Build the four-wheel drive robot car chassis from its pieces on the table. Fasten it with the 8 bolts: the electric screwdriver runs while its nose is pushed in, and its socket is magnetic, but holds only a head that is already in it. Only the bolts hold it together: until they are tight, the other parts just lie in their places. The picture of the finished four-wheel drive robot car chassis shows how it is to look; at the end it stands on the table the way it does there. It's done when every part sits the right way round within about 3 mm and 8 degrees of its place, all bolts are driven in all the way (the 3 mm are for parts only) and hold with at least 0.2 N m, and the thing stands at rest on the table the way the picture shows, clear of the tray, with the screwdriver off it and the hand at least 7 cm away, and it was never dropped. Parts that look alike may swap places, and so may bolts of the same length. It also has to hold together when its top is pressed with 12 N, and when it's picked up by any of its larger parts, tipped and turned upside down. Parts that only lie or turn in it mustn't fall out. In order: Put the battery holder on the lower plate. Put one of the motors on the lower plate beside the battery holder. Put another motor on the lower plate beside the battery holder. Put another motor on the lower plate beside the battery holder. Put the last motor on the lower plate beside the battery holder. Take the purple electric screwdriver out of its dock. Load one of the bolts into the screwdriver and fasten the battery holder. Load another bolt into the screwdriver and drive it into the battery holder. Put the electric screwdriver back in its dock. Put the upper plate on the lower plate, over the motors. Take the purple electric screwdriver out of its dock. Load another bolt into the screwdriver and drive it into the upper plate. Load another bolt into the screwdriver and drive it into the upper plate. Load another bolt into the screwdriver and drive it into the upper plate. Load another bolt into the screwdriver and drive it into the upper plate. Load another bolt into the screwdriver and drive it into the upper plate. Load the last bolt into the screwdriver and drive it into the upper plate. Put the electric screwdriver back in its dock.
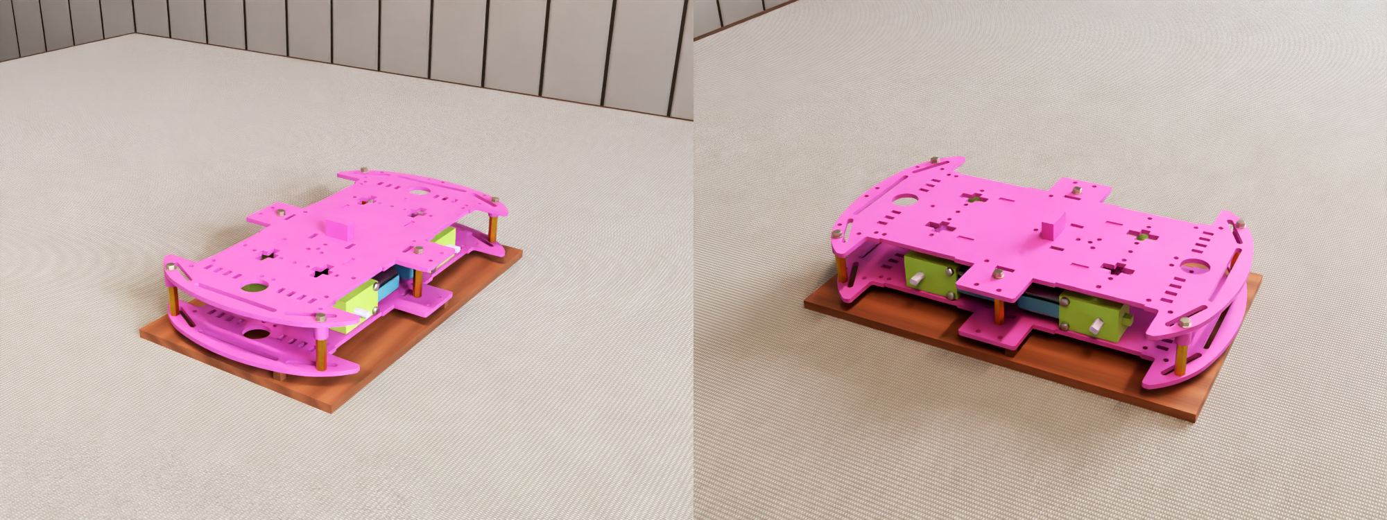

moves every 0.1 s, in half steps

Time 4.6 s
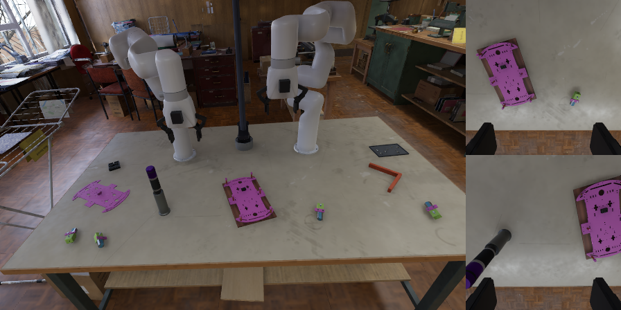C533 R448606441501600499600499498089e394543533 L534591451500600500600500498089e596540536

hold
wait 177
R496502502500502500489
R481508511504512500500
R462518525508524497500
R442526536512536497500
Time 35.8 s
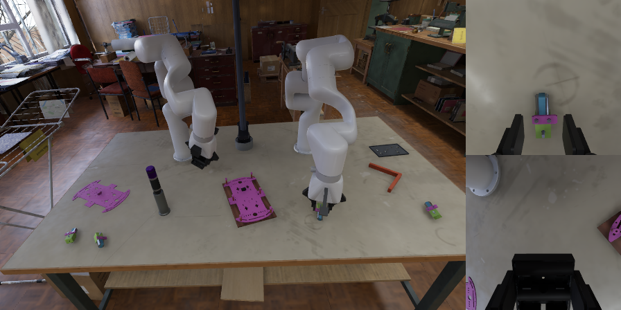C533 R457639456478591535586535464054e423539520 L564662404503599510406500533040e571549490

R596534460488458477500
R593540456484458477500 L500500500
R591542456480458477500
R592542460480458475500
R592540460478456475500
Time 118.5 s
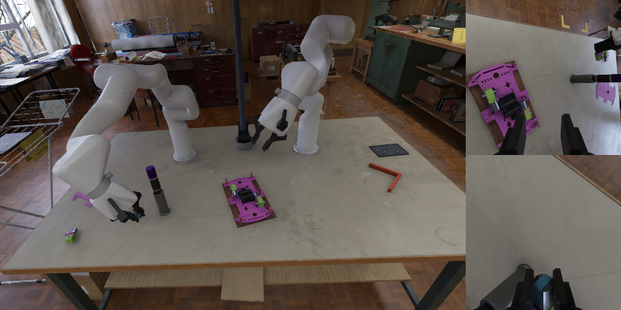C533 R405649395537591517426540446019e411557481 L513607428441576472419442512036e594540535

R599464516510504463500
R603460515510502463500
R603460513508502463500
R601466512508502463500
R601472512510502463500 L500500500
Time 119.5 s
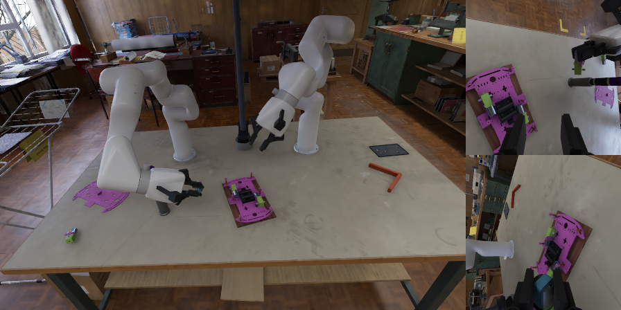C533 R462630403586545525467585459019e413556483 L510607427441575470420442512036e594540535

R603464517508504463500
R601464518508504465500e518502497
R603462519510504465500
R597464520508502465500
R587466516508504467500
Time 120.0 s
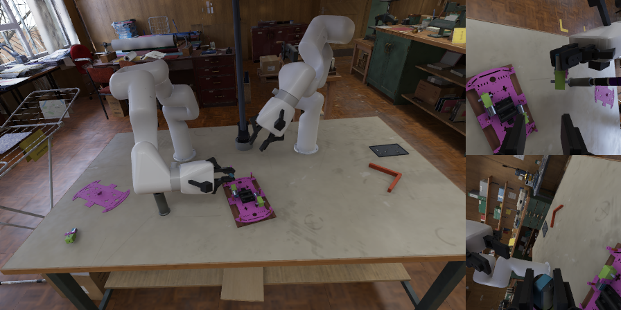C533 R486621407595517525492594466019e417556482 L510607427441575470420442512036e594540535

R571474513506502474500
R555478510505502482500
R526490504501502490500
hold
hold
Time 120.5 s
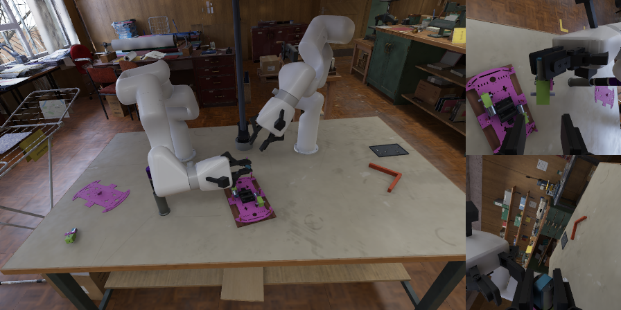C533 R500616410597499523508595469019e418557481 L510607427441575470420442512036e594540535

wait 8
R500500500502500500500
hold
hold
hold
hold
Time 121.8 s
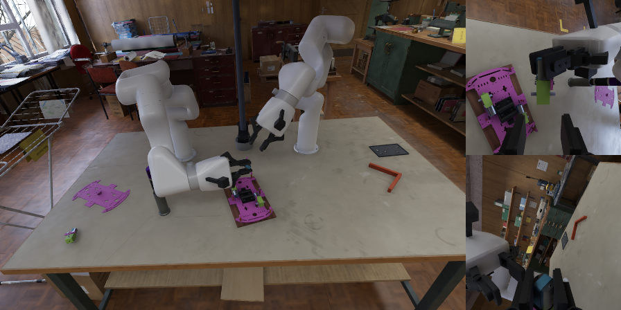C533 R500616410597499523508595470019e418557481 L510607427441575470420442512036e594540535

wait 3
L496506496
L487518491500500498500
L479528487
L477530487
L479530487
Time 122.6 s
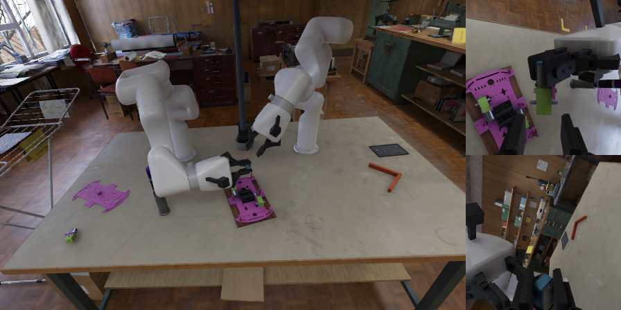C533 R500616410597499523508595469019e418557481 L507612425442575470419442512036e590539530

L479530487500500498500
L483524489
L488516495
L494508496498498500500
hold
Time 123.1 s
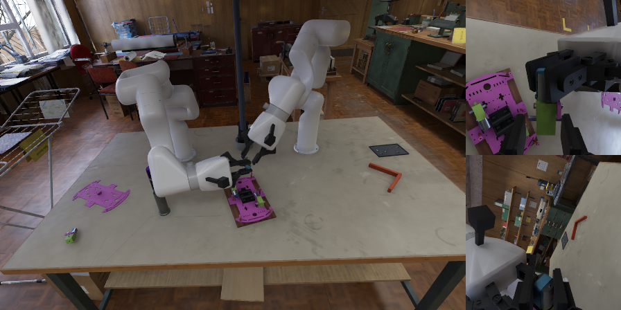C533 R500616410597499523508595469019e418557481 L503617423443576470419443512036e586539525

hold
hold
L500500500500500500464
hold
hold
hold
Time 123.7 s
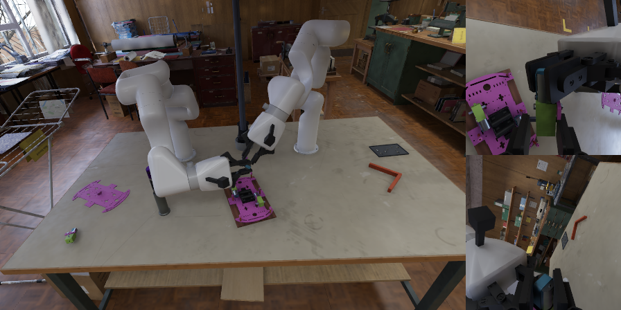C533 R500616410597499523508595469019e418557481 L503617423443576469419443512027e585539525

hold
hold
hold
hold
hold
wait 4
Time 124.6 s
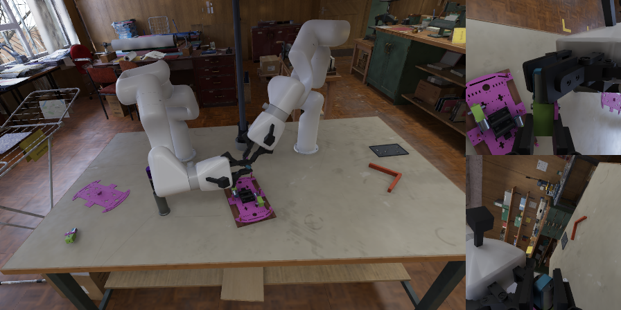C533 R500616410597499523508595469019e418557481 L503617423442576469419443512018e585539525

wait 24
R498498500500500500517
hold
hold
hold
R500502500
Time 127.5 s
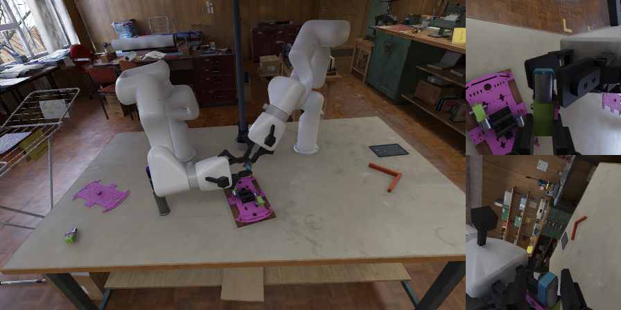C533 R500616410597499523508595469036e418557481 L503618423443576469418443512018e585539525

hold
hold
R488500497
R467498490
R441498484
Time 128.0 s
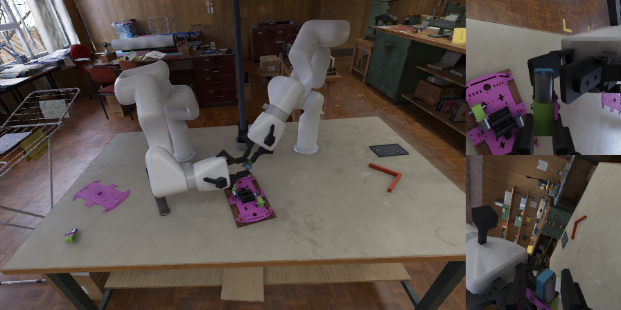C533 R497616409597499523508595469036e417558480 L503617423443576469418443512018e585539525

R423500485500500502504
R409504488499502510500 L501510510504498494500
R401506488497504518500 L500524524511496487500
R401502494496504524500 L498538536517494481500
R402504498496504528500 L501544540520490475500
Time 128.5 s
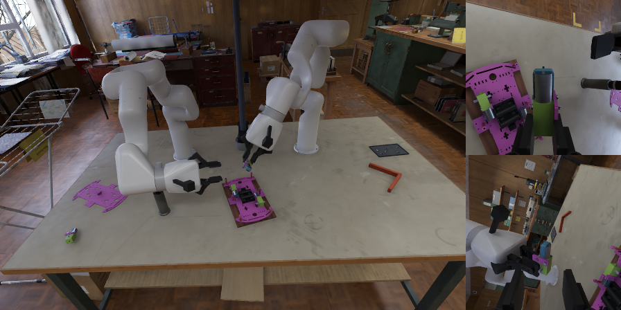C533 R474617406597511520496595468040e411555484 L503622427450582473414449506018e585539526

R398502499496506530500 L503550546522490473500
R394506499496506532500 L501550548522490471500
R392512501496506532500 L503554546522490471500
R394512503496506530500 L499554544522490473500
R394516503496506530500 L503552540522490473500
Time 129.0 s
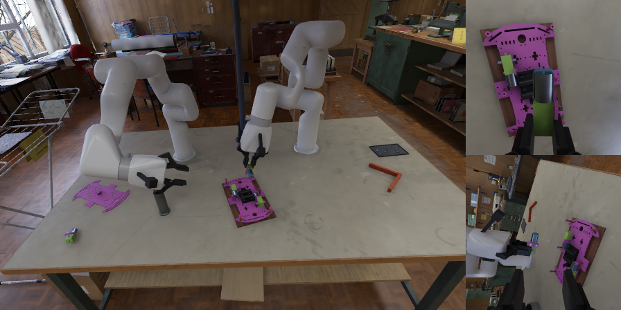C533 R449619406592536514471589466040e408550491 L503634438473595486405471490018e580539523

R392520499496506532500 L501550544522490473500
R394524499496504532500 L499548544522490473500
R392524499496504532500 L499552544522490473500
R390526501496506530500 L501552540520490475500
R398528501496506530500 L503556540520492475500
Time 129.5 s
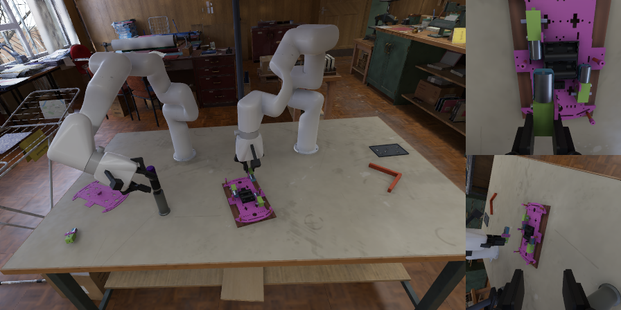C533 R417625406578562507443574465040e405549494 L504649450500600506403501477018e571541514

R400536502496506532500 L502550530515496483500
R400534502496506530500 L501540514505498492500
R398536501496506530500 L500522500
R396538499496506530500 L500512502
R402540498496506530500
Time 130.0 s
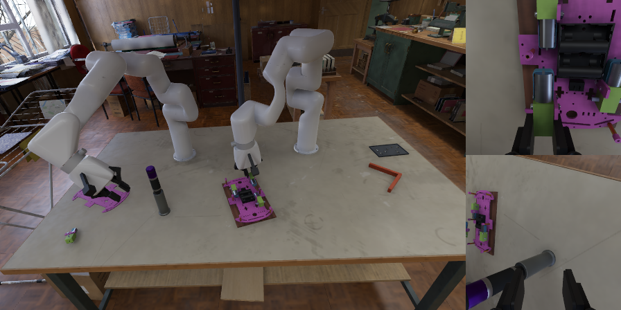C533 R389634406558581500423555466040e403550494 L504658454508599513404511475018e566543508

R400540502496506530500
R400542504496506530500
R400542502496506530500
R400546500496506530500e497510484
R402550498496506530500
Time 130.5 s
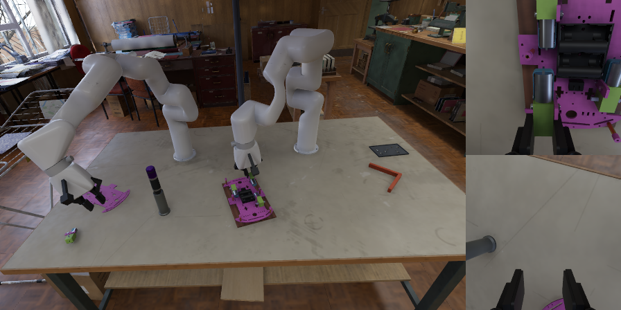C533 R365644407537593495411534469040e401552491 L504658454508599512404511475018e566543509

R406552498496506528500
R404548500496506528500
R404546500496506528500
R414546500496506526500
R430540503495506522500
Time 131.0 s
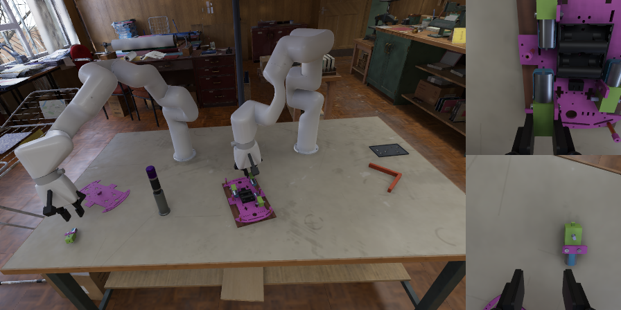C533 R337658407510599490404508474040e398557486 L504658454508599512404511475018e566543509

R450530501497504516500
R476516500499502510500
R492508499
R500500498
hold
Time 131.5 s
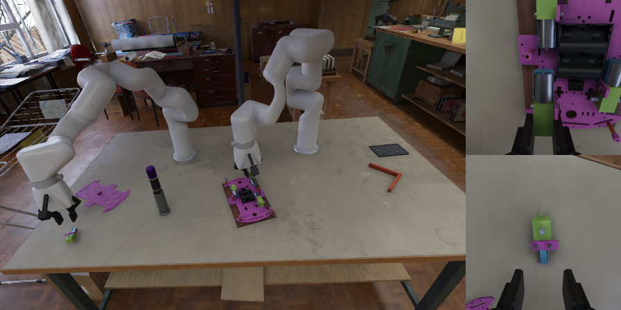C533 R330662407502599489403499476040e397559484 L504658454508599512404511475018e566543509

hold
hold
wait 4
L500504500
L500518498502500500500
L502532496
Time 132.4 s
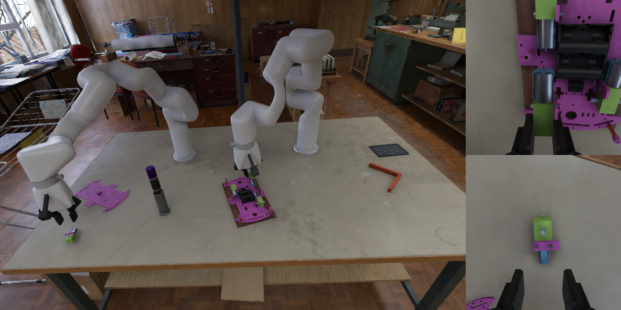C533 R330661407502599489403499476040e397559484 L504660454508599513404511475018e565543508

L502538498
L502534500
L500524502500500500500
L498512500
L498504500
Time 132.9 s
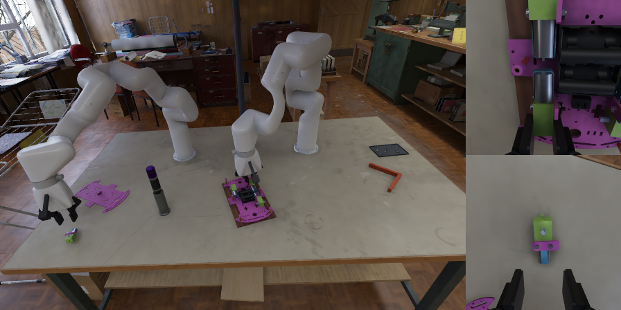C533 R330661407502599489403499476040e397559484 L504667453508599514404511475018e562545504

L500504500
L500504498
L498504496
hold
hold
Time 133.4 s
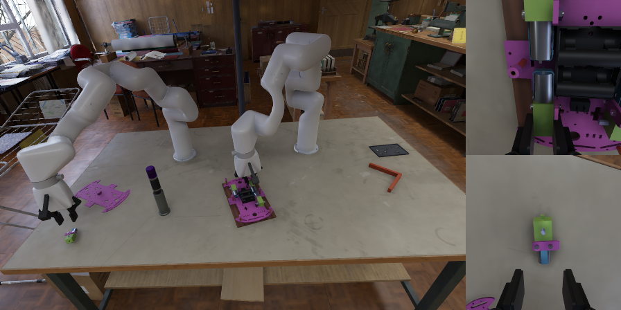C533 R330661407502599489403499476040e397559484 L503668453508599514404511475018e562546504

L500500500492500505500
L500502502485500509500
L502504504483500511500
L500504504485502511500
L500504504490502507500
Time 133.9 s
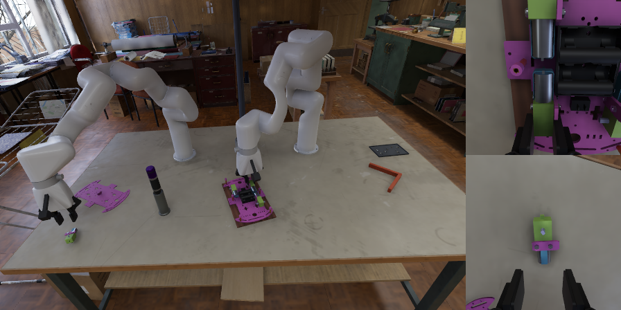C533 R330661407502599489403499476040e397559484 L504668454502600504403503474018e565543508

L498504502496500502500
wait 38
L500502502
hold
hold
hold
hold
hold
hold
hold
hold
hold
hold
hold
hold
hold
hold
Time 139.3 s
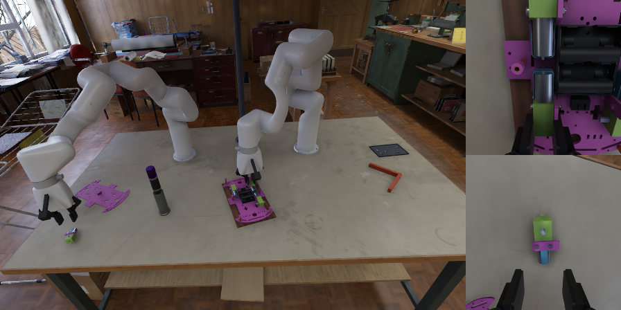C533 R330661407502599489403499476040e397559484 L504669454500600501403500475018e565543508

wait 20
L500502500502500500515
L500502500502500500512
hold
L500502500500500500500
hold
hold
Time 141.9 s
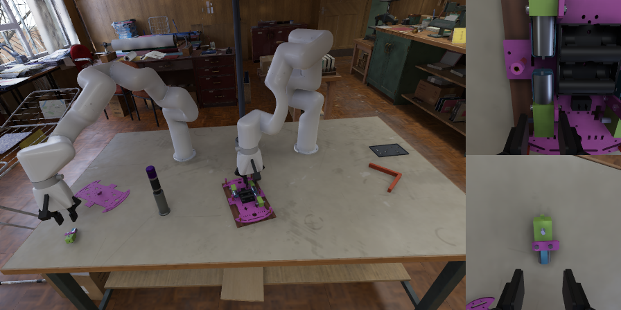C533 R330661407502599489403499476040e397559484 L504669454500600501403501475030e565543508

R500502500 L498498498
R500514500500498500500 L498484500
R500528500 L496468502
R500540500500496500500 L498452500
R498542496500496500500 L500448500
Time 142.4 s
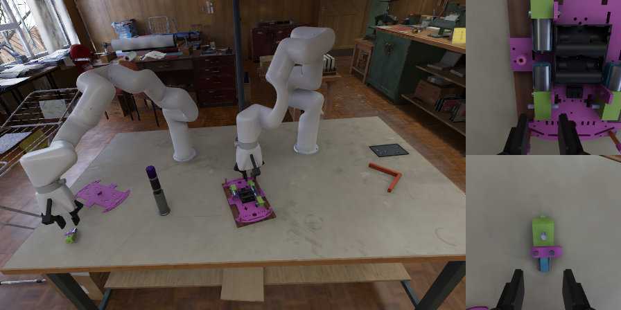C533 R330667407502599489403499474040e396560482 L504662455500600501403500475030e567542511

R500546498500496500500 L502450498
R502544498500496500500 L502462502
R500530500 L502480502
R500516498
R500506498 L500500500
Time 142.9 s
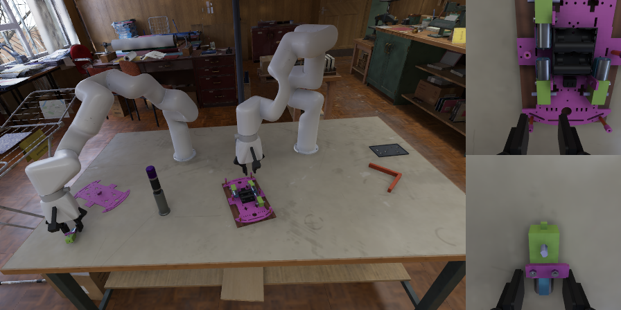C533 R330675407503599489404500472040e393565479 L504655455500600501403500475030e571540515

hold
hold
R500498500500500500460
hold
hold
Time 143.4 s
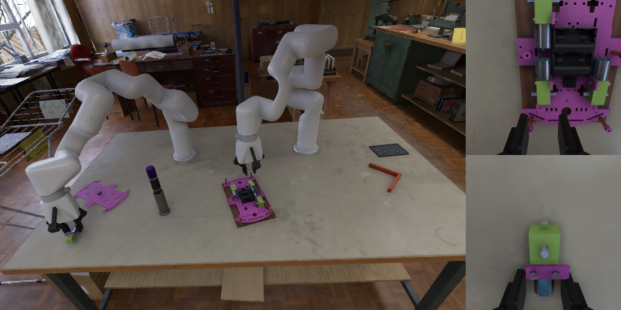C533 R330676407503599489404500472032e393565479 L504655455500600501403501475030e571540515

hold
hold
hold
hold
hold
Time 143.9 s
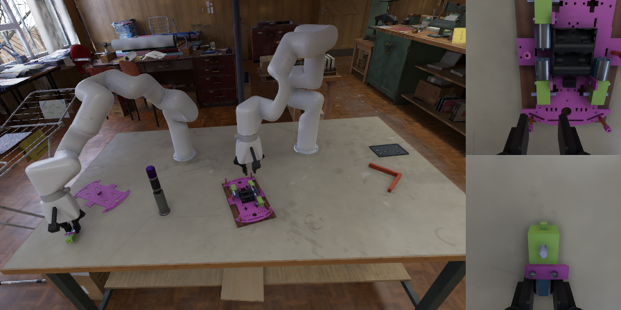C533 R330676407503599489404499472019e393565479 L504655455500600501403501475030e571540515

hold
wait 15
R500498500 L500496500500502502506
R500480500 L498480496501510510500
R500458500 L493462490501518522500
R504434500500498500500 L491446483502524532500
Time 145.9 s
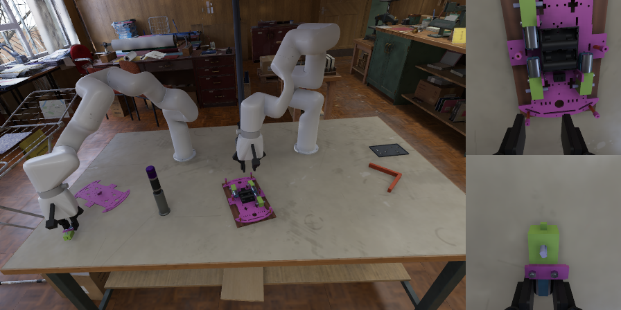C533 R330670407502599489404499472019e394563481 L503650453490599502402490484036e574540518

R514430505500494498500 L491444483502526534500
R535424510500484496500 L491438485502528536500
R549422515501476492500 L491436489502530536500
R565428514503472490500 L491436487502528536500
R573432515503468488500 L489432485502530538500
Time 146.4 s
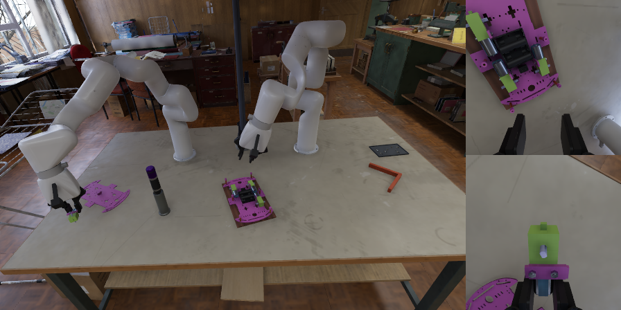C533 R342651410509599491411504455019e399553490 L500633450460591510409459508036e581539524

R575432513501466488500 L491434485502530538500
R575432519501466486500 L493434482502530538500
R580432521501466488500 L495436486502530536500
R584434521499466488500 L497436486504528536500
R587438518497466488500 L495436484504528536500
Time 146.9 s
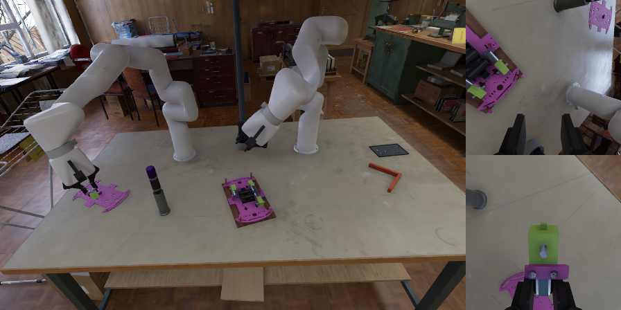C533 R363633415521598495430512430019e406545503 L499616446437573526433432529036e582539522

R585444519495466488500 L493438484504528536500
R589446516493464490500 L493448488502526530500
R591448516489462491500 L497464490504520524500
R593452518487462491500 L498480494503512514500
R592452522485462491500
